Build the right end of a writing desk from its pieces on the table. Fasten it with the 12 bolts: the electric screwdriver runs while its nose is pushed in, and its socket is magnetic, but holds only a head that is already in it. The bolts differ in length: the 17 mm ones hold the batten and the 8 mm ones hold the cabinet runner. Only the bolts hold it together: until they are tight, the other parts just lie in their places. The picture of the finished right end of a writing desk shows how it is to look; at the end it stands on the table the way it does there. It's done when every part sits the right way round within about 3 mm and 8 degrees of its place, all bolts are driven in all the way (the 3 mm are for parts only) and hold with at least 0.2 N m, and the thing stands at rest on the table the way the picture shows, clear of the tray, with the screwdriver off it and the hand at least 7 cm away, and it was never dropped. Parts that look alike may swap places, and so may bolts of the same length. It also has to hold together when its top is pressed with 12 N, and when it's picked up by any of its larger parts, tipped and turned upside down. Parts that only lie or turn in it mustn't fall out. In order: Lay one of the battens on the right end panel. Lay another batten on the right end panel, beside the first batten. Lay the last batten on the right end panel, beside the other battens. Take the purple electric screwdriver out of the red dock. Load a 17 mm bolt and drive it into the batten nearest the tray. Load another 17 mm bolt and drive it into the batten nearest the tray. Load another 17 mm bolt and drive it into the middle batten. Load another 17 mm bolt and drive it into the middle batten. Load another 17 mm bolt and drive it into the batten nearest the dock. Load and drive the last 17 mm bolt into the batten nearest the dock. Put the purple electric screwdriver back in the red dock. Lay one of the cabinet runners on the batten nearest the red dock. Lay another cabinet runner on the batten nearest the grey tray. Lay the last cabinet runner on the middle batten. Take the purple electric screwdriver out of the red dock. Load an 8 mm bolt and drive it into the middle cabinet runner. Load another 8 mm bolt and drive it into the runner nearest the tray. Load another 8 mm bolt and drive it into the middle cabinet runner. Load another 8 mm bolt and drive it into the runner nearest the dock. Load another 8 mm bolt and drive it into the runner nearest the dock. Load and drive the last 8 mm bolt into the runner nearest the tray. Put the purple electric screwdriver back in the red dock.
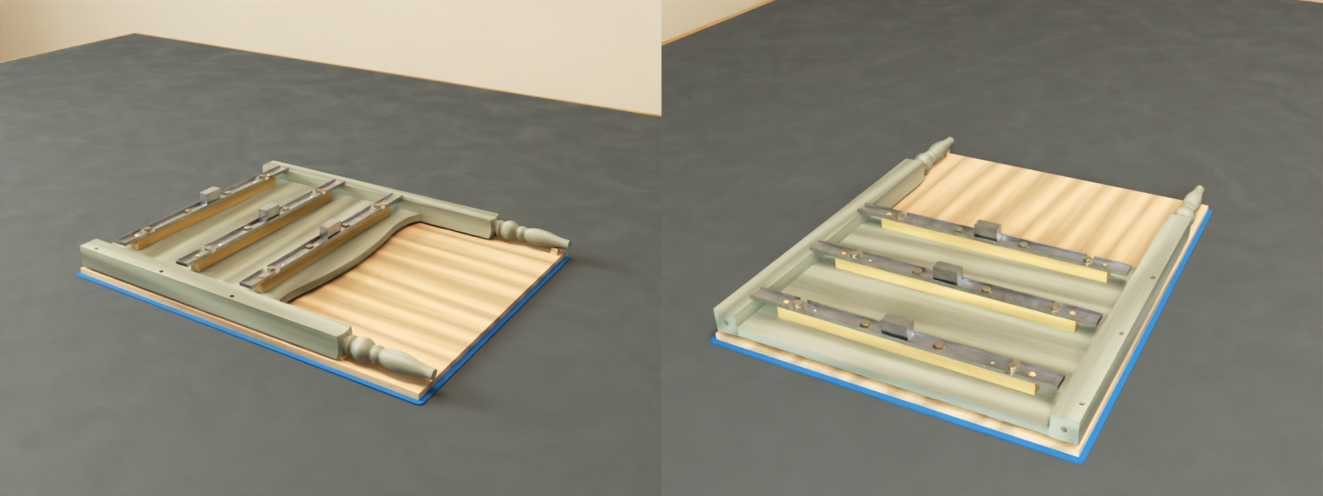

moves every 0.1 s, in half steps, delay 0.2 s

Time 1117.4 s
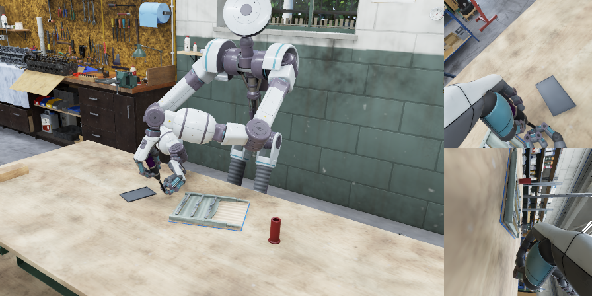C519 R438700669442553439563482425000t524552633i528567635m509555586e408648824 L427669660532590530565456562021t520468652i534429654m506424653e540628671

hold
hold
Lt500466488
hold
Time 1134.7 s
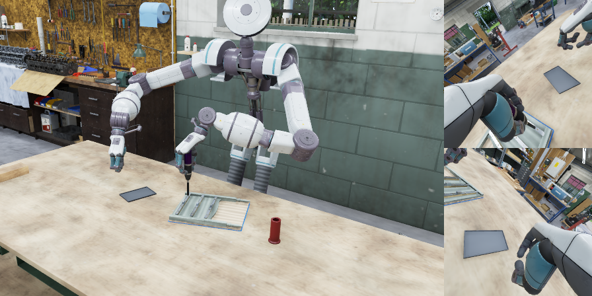C519 R379686699499600499493499400000t524544633i527573635m508554593e383606836 L464669668503600504572495569022t519469652i533430654m506424653e594638669

hold
L498500504
L497500501
L496500500
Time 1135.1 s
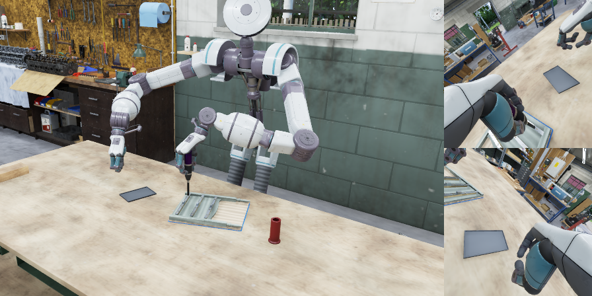C519 R379686699499600500493499400000t524544633i527573635m508554593e383606836 L464669668503600504572495569022t519469652i533430654m506424653e593639669

hold
L499500497
hold
L500498496
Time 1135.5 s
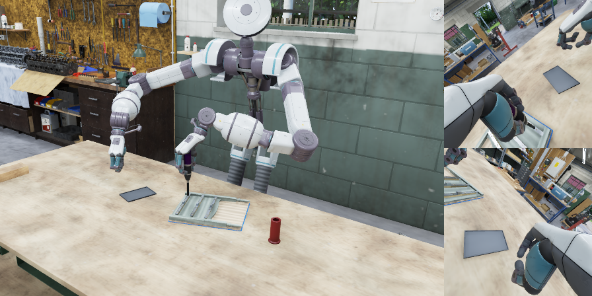C519 R379686699499600499493499400000t524544633i527573635m508554593e383606836 L463670668503600504572495569022t519469652i533430654m506424653e593639669

L502498496
L503498499
hold
L501500503
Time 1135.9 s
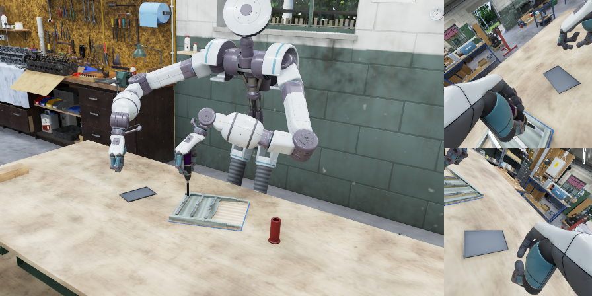C519 R379686699499600500493499400000t524544633i527573635m508554593e383606836 L463670668503600504572495569022t519469652i533430654m506424653e593639669

hold
hold
hold
hold
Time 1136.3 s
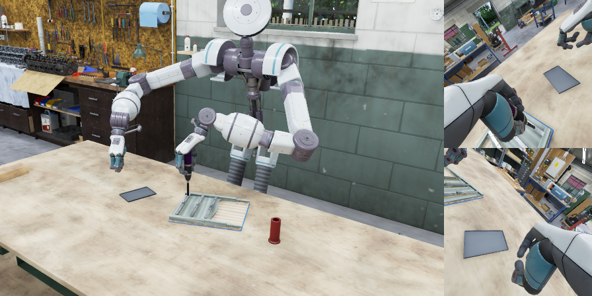C519 R379686699499600499493499400000t524544633i527573635m508554593e383606836 L464670668503600504572495569022t519469652i533430654m506424653e593639669

Li497514494e477598584
hold
L503506503t503465488
L501500498
L501504498
